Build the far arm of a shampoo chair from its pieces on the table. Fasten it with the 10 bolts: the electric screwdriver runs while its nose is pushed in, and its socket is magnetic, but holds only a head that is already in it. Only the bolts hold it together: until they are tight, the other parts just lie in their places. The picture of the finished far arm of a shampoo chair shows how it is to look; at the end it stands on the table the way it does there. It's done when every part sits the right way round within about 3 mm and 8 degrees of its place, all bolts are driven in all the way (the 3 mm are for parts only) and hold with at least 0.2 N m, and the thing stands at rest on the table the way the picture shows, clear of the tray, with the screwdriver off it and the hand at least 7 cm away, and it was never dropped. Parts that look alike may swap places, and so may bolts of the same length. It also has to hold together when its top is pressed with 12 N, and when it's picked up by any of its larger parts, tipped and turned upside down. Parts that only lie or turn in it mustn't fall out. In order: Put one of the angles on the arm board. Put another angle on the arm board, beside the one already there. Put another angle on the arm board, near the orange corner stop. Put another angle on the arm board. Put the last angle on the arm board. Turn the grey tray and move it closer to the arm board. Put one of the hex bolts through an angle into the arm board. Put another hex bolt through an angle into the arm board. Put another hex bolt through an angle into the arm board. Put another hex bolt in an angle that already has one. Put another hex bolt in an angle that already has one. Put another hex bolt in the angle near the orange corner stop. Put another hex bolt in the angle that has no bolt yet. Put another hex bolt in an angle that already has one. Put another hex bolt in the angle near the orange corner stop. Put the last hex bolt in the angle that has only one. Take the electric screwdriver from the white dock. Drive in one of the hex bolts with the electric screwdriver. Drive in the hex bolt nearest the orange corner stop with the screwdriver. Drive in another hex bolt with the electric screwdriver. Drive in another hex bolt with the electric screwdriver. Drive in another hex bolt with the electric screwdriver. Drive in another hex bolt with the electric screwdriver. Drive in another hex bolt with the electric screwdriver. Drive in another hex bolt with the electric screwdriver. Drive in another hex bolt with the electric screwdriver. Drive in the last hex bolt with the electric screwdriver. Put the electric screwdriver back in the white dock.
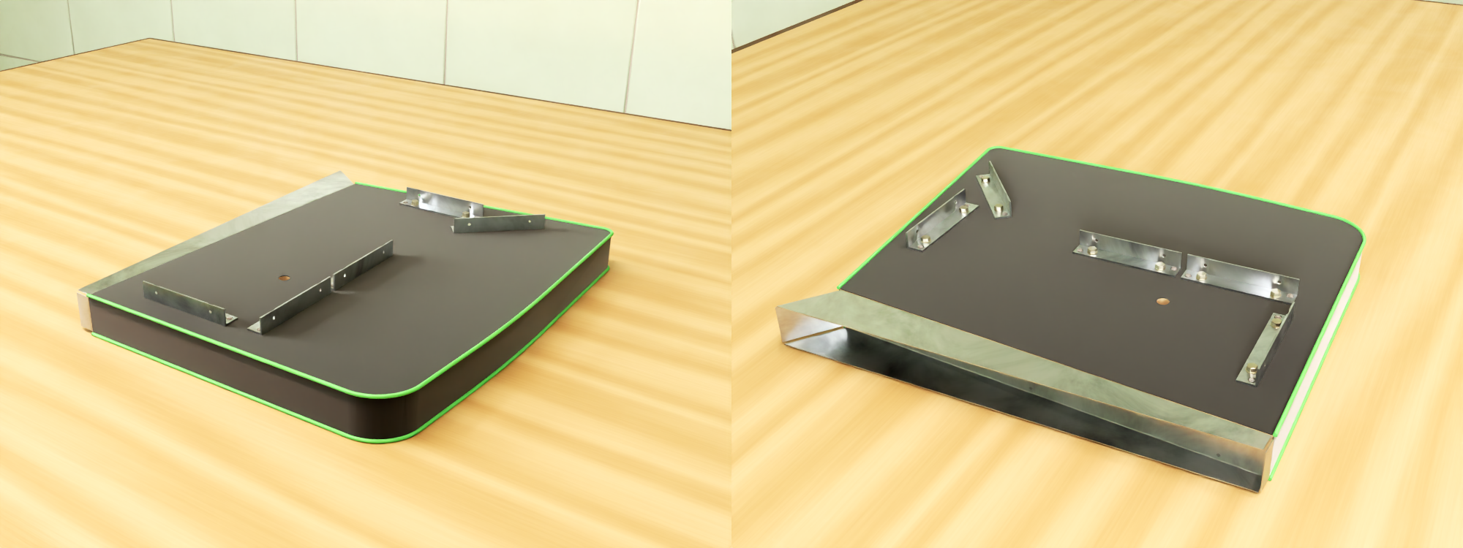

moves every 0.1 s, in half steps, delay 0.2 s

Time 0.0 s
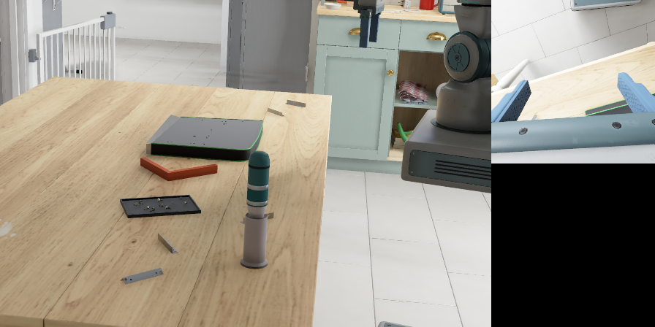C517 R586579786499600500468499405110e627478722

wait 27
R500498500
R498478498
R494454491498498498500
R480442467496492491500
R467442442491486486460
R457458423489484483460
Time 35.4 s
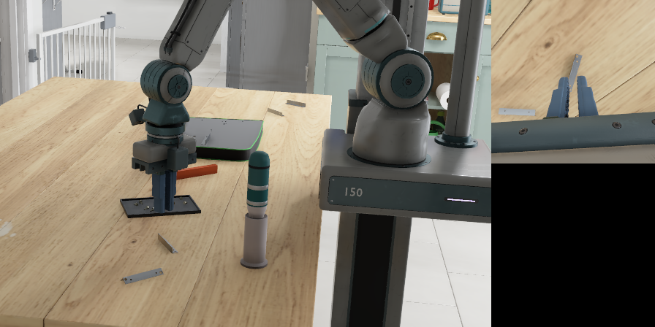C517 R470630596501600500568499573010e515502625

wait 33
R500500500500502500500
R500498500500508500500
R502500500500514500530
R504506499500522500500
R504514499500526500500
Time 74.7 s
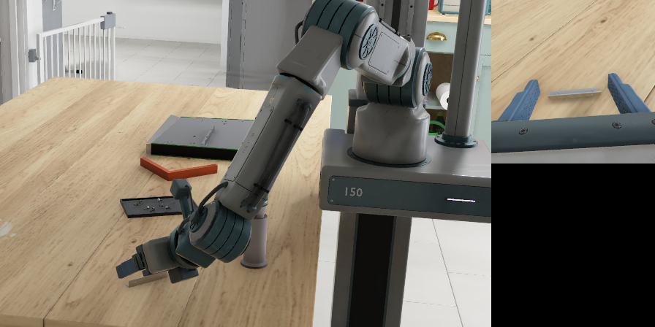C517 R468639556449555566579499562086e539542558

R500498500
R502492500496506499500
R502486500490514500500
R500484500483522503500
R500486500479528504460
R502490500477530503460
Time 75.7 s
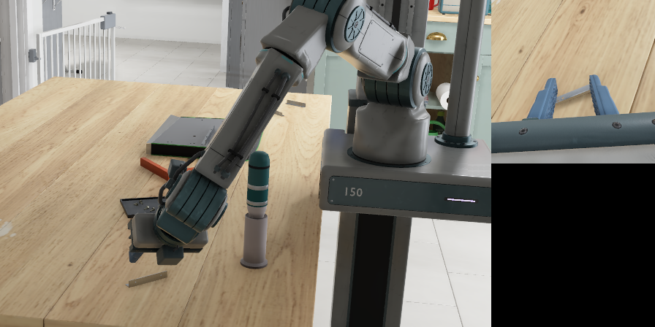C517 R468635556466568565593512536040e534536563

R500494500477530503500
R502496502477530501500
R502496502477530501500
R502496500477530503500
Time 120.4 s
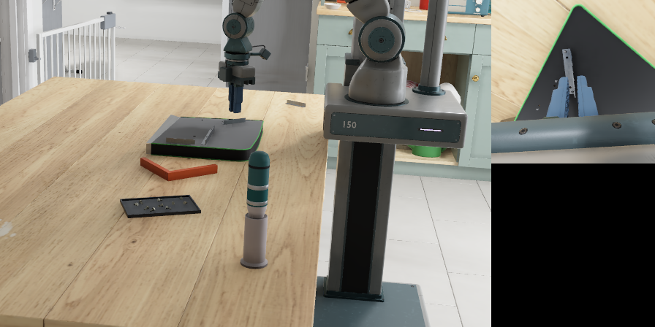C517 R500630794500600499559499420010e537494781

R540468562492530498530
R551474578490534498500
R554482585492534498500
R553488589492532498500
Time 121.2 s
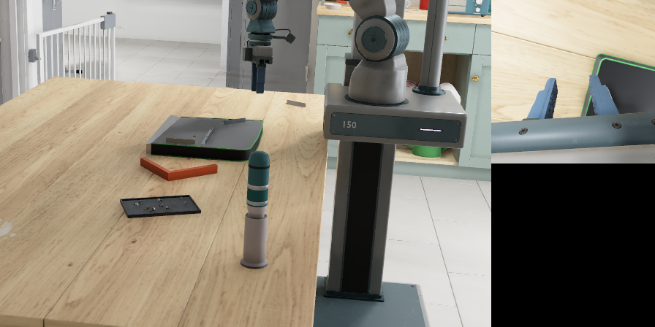C517 R517621820499599489524490403040e551489794

R548504592497532495500
R548506592499532496500
R546510591501530496500
R544514593503530496500
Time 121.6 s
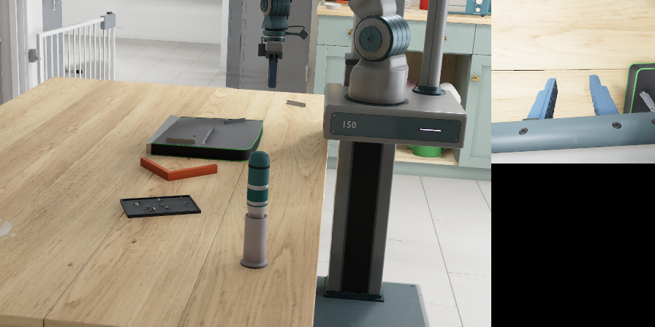C517 R528621839499599487500487401040e553492804

R542514593503530496500
R540516592505532497500
R538520590507532497500
R538524590509532496500
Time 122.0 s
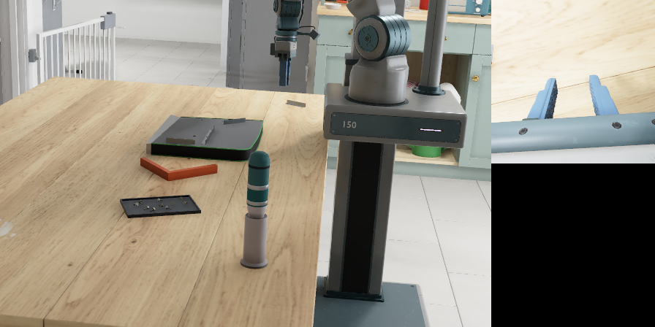C517 R537624859499599487477488403040e553497814

R538526592511532496500
R533534587513534499500
R529542576512534501500e485546542
R520540549508524500500
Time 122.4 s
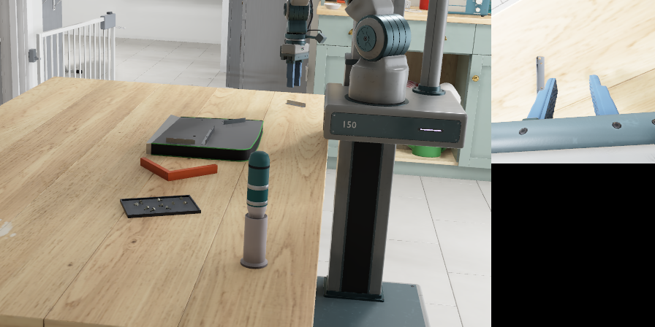C517 R545629878499600493454494411040e551505825

R508530522506512499500
R503516505
hold
R498500500
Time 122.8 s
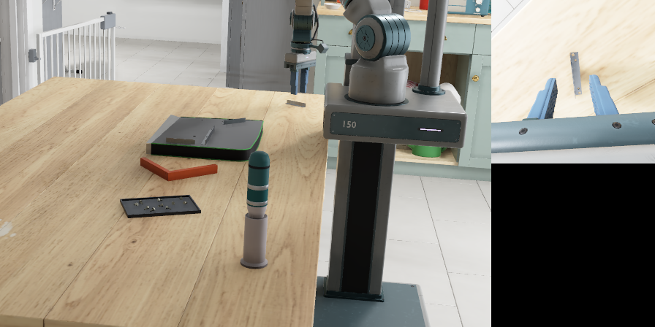C517 R549637890499600500439499421040e549513832

hold
hold
hold
hold
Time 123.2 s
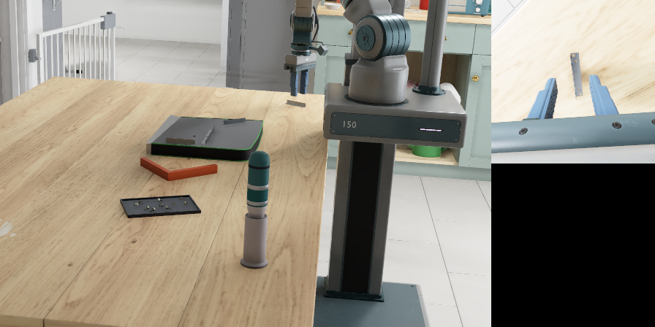C517 R549637890499600500439500421040e549513832

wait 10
R498506502500498500472
R493522505500496500500
R492532507500496500500
R495532505
R500522502e489518506
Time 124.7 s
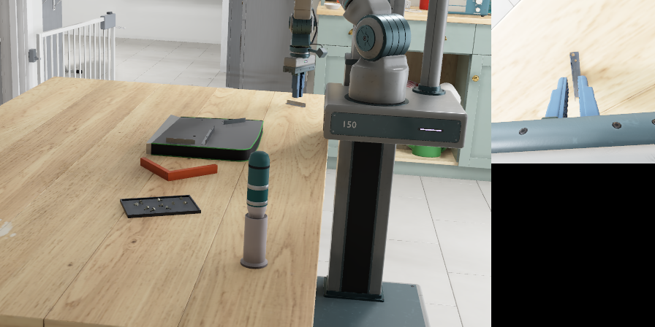C517 R549639890499600500440500420012e548515833

R502514500
R500506500e490508500
hold
hold
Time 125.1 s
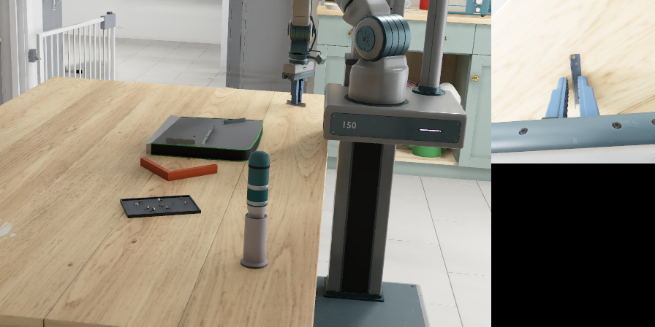C517 R548645891499600500441500419012e547519835

hold
R500500500500500500488
R500500500
hold
hold
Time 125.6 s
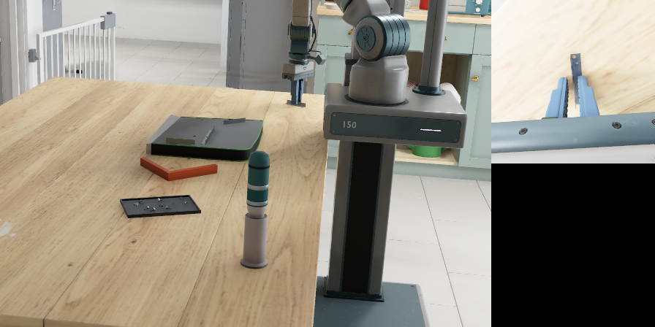C517 R548645891499600500441500420001e546519835

hold
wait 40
R495484493500496500500
R488466481500494500500
R470454459500490500500
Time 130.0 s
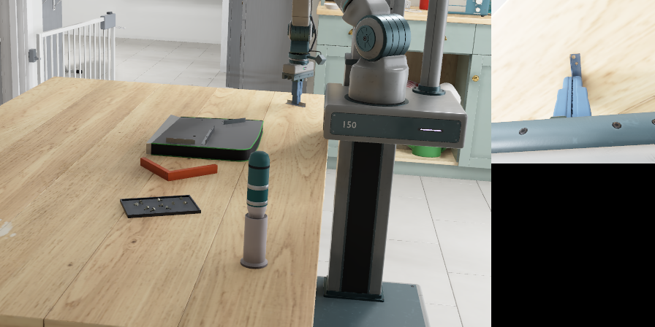C517 R548645891499600500441500420000e546519835

R454456439500486500500
R446462425500486500500
R448468419500486500500
R448472417500486500500
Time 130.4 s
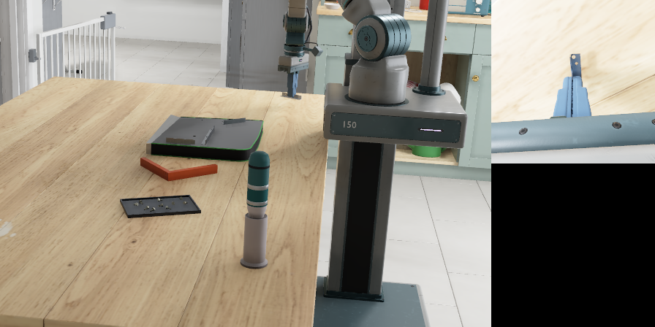C517 R542636883499600500447500415000e544511826

R446476419498488500500
R442480416498488500500
R442482414500488500500
R444484415500488500500
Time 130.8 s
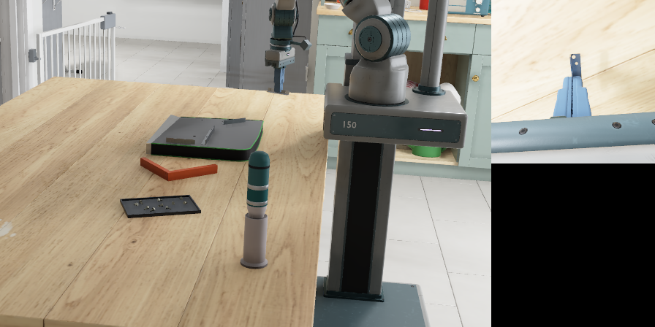C517 R531630866499600500455500411000e541503813

R446488419500488500500
R443492421498488500500
R441494420498486500500
R442496418500486500500
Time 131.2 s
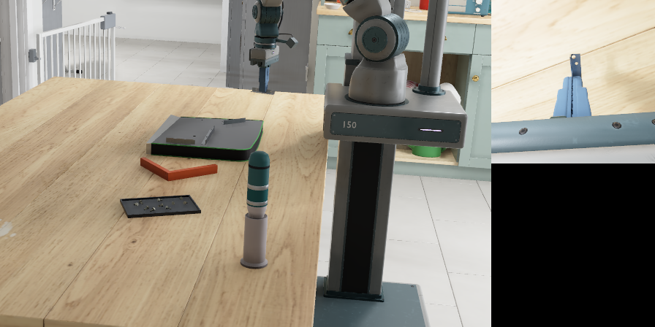C517 R519627848499600501464500407000e539498800

R442498416500488500500
R442498416500488500500
R442500416498488500500
R442504416498486502500
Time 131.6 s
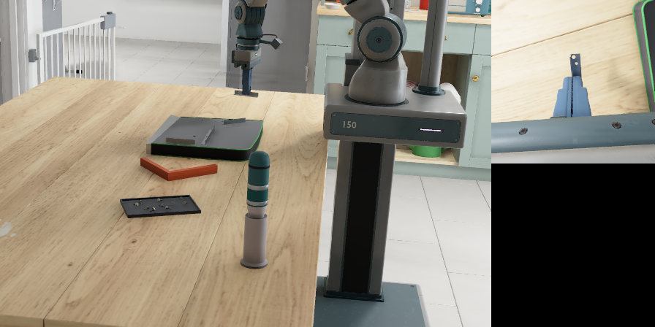C517 R506626830499600500473500404000e536497788

R442510416500486502500
R446522419500484500500
R451536424500482500500
R466534450500488500500
